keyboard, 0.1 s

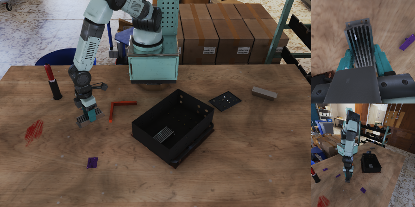R -296 802 801, -1 100 1, -63 -1 78, 46. Camera 897, 0 67 74, 100 0 0

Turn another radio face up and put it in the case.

> d7 r8 s5 q4 x10
